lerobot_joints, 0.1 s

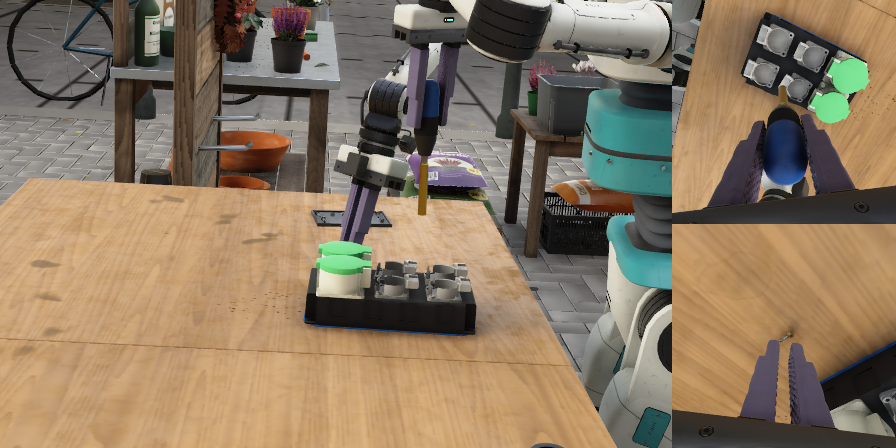R joints 82 16 -110 84 77 -53 28, 507 -2 808, 18 20 -96, -73 68 0, 11. L joints 94 41 -75 116 99 -100 25, 390 133 1065, 4 -8 -100, 79 62 -2, 36. Torso joints 398. Base. Camera 337 1789 1363, 10 -96 -27, -99 -12 6
{"right_j1.pos": 82.4, "right_j2.pos": 15.8, "right_j3.pos": -110.3, "right_j4.pos": 84.0, "right_j5.pos": 77.0, "right_j6.pos": -53.0, "right_j7.pos": 27.5, "right_grip.pos": 9, "left_j1.pos": 93.6, "left_j2.pos": 41.3, "left_j3.pos": -74.6, "left_j4.pos": 116.4, "left_j5.pos": 99.5, "left_j6.pos": -99.7, "left_j7.pos": 24.8, "left_grip.pos": 28, "t1.pos": 397.9, "forward.pos": 0.0, "left.pos": 0.0, "turn_left.pos": 0.0}

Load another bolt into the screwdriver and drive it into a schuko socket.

{"right_j1.pos": 81.7, "right_j2.pos": 13.6, "right_j3.pos": -109.1, "right_j4.pos": 80.5, "right_j5.pos": 78.7, "right_j6.pos": -56.1, "right_j7.pos": 34.1, "right_grip.pos": 9, "left_j1.pos": 93.7, "left_j2.pos": 41.3, "left_j3.pos": -74.5, "left_j4.pos": 116.4, "left_j5.pos": 99.5, "left_j6.pos": -99.7, "left_j7.pos": 24.9, "left_grip.pos": 21, "t1.pos": 398.8, "forward.pos": 0.0, "left.pos": -0.1, "turn_left.pos": 0.0}
